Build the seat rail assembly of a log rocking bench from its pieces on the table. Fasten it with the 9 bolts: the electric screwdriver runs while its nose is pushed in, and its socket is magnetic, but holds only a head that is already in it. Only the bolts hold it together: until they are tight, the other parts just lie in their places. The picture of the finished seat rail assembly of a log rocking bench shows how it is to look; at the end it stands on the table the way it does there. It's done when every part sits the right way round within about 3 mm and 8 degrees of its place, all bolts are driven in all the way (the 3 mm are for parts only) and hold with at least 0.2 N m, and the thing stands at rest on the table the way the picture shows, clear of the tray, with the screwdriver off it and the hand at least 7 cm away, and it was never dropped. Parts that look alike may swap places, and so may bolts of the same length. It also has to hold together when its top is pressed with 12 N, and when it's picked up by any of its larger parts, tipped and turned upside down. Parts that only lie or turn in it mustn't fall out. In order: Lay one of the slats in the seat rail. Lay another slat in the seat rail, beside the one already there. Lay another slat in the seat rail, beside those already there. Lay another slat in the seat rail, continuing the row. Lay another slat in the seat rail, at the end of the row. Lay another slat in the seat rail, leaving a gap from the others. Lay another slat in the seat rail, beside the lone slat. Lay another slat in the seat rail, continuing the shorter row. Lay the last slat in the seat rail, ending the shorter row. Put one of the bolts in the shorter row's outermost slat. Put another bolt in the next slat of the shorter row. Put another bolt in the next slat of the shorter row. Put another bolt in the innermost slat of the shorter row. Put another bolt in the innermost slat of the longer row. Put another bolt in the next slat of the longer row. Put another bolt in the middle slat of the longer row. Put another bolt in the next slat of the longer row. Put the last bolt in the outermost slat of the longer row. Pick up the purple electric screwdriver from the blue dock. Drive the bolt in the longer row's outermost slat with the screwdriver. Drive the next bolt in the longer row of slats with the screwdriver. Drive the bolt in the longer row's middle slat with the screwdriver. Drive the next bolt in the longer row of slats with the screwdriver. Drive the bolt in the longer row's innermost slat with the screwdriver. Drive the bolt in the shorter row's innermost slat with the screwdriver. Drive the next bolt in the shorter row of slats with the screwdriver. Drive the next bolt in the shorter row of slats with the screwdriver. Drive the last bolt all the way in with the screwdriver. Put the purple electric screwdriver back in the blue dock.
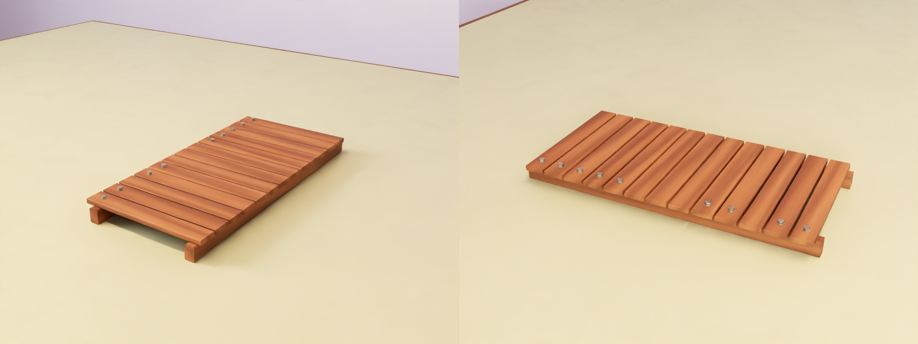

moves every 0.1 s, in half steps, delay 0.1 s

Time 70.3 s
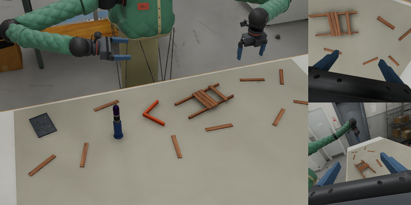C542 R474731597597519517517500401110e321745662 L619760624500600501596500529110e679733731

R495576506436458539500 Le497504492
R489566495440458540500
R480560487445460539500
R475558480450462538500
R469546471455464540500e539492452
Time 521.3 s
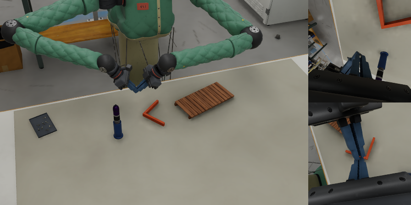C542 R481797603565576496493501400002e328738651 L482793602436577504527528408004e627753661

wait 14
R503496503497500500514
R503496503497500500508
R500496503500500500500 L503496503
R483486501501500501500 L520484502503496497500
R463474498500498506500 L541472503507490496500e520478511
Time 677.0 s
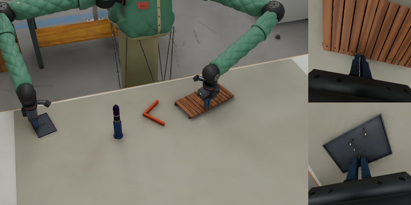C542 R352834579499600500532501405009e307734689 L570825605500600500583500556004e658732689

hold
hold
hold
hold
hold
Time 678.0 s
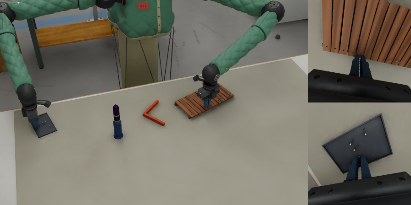C542 R352834579499600500532501405009e307734689 L570825605500600500583500556004e658733689

L501498501
hold
hold
hold
L502498504
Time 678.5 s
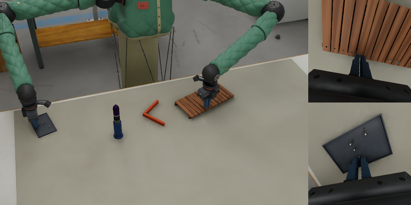C542 R352834579499600500532501405009e307734689 L570826605500600500583500556004e658733689

hold
hold
L501498501
hold
hold
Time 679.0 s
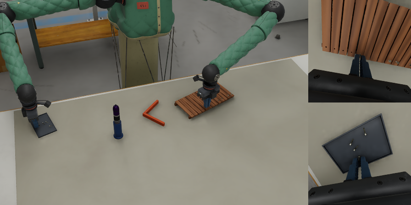C542 R352834579499600500532501405009e307734689 L570826605500600500583500556004e658733689

hold
hold
hold
hold
hold
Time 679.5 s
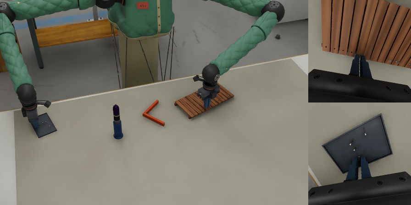C542 R352834579499600500532501405009e307734689 L570826605500600500583500556004e658733689

L500498500
hold
hold
hold
hold
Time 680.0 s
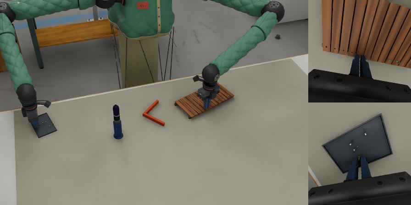C542 R352834579499600500532501405009e307734689 L570826605500600500583500556004e658733689

hold
L500500503
hold
hold
hold
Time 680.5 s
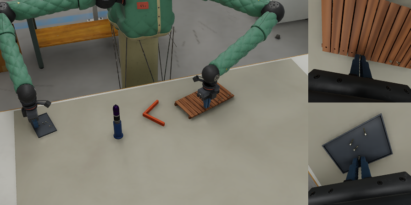C542 R352834579499600500532501405009e307734689 L570826605500600500583500556004e658733689

hold
hold
hold
hold
hold
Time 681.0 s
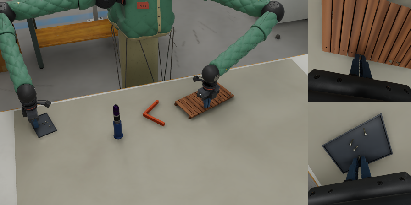C542 R352834579499600500532501405009e307734689 L570826605500600500583500556004e658733689

L501498501
L500500500
L499502501
hold
L500500503
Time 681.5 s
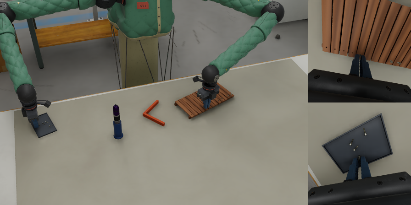C542 R352834579499600500532501405009e307734689 L570827605500600500583500556004e657733688

L501500501
L501500501
L501500501
hold
L502500504
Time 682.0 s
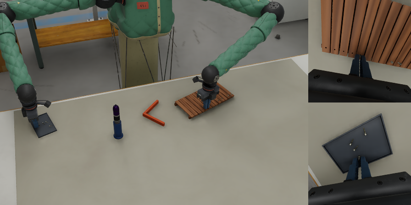C542 R352834579499600500532501405009e307734689 L570827605500600500583500556004e657734688

hold
hold
hold
hold
hold
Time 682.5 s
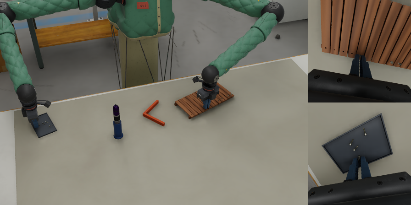C542 R352834579499600500532501405009e307734689 L570827605500600500583500556004e657734688

hold
hold
hold
hold
hold
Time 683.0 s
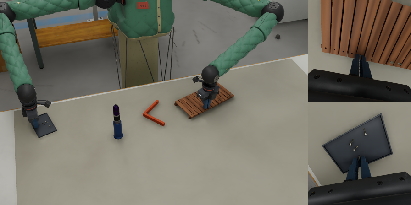C542 R352834579499600500532501405009e307734689 L570827605500600500583500556004e657734688

hold
R502496504500500500491 L501498501500500500514
L501498501500500500506
hold
hold
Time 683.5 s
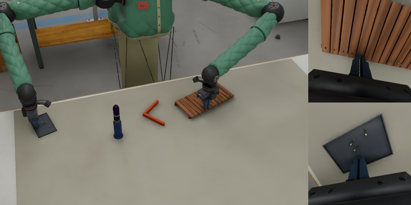C542 R352834579499600501532501405002e307734689 L570827605500600500583500556013e657734688

hold
L500498503
hold
R501496501
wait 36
R500490503 L501490501500502500500
R499468501499500499500 L500468503499508504500
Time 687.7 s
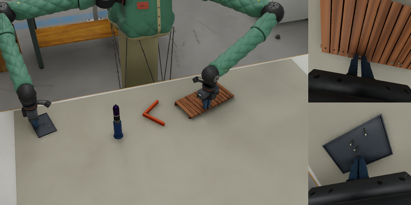C542 R352834579499600501532501405002e307734689 L570828605500600500583500556010e657734688

R501442501500500497500 L497442503497516509503e504480507
R514420505501500493500e499494501 L486420500495528514500
R531412507503502491500 L467410497491540519500e506478508
R558426511504502490500e503512491 L440426496488546522500
R581432510504502487500 L416430487484550523500e484494476
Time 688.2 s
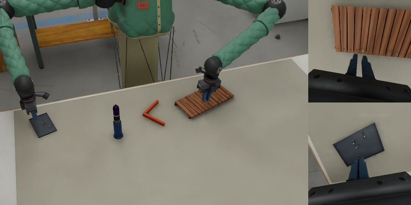C542 R355820580504600501531500405002e305730692 L566813605491600498592510538013e660730692

R597462514505500489500e510528471 L402462491485550522500
R601470512504500490500 L393464488481548520500e467516459
R605482513502500489500e517528458 L392480492480546522500
R609478512504502487500 L389476492477546522500e465528456
R604484515505502489500e520538455 L394482494474544519500
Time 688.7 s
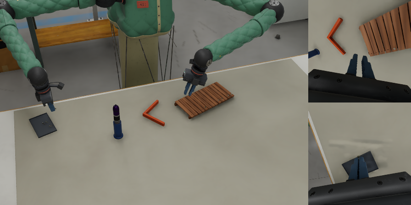C542 R380808582514599504531500405002e307732687 L540800601468594491595531490013e655731685

R605476513504500487500 L388468488471546519500
R602474514502500489500 L392472489469544518500
R602482516504502490500 L395480492469540518500
R605476513502502489500 L395472489467540518500
R607478512504500487500 L392474489465540517500e448542456
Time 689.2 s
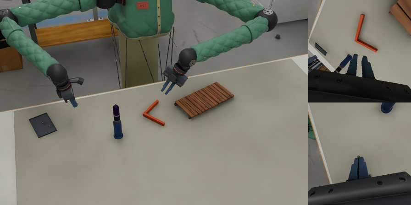C542 R408804585524597508529500404002e312738677 L511794598448584485576537446013e645738675

R605482513504500487500 L394474491462538517500
R605482513502502489500 L391474494460536517500e443540458
R604482515504502490500 L392478492461534515500
R604478515504500490500 L391478488459532514500
R592482512502500489500 L402492488462528514500e436544462
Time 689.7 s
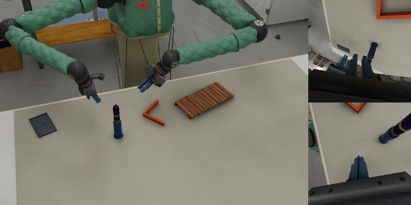C542 R436799588534594510528501404002e320745663 L481788595431569480545520413013e631747664

R581486510501502490500 L418508491466522512500
R563486509501502493500 L442516492479512508500
R546486507501500496500 L462520494489504503500
R523492505 L483512498
hold
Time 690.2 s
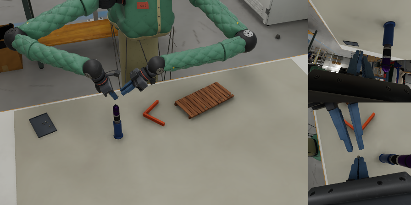C542 R455796590541591512528501404002e328751654 L461790591422558477528501404013e619756657

L502496504500500500500
R500496503
hold
hold
hold
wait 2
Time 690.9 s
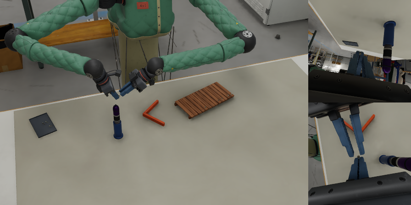C542 R456796590541590512528501404002e328751653 L460791591422558477528501404013e618756657

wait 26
L499500501
L494506500
L490508499
L490508499
L494504500
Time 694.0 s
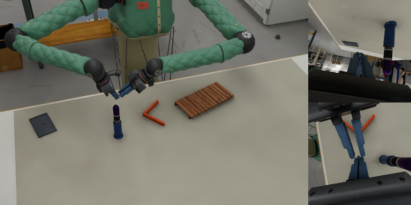C542 R456796590541590512528501404002e328751653 L459792591422558477528501404013e617757656

hold
hold
L502496504500500500487
hold
hold
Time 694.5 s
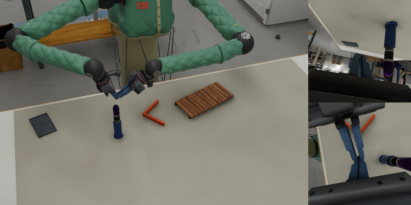C542 R456796590541590512528501404002e328751653 L458793591422558477528501404005e616758656

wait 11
R501496501500500500515
R501496501500500500508
hold
hold
hold
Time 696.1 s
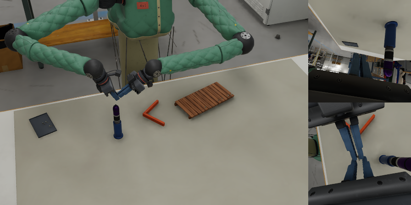C542 R456796590541590513528501404009e329751653 L458793591422558477528501404005e616758656

hold
R497494503500504500500 L507494504
R483480501506514503500 L527484509507496498500
R465468497512528508500 L551478512517488497500e530476512
R447476495516542512500e484476515 L580486517531478490500
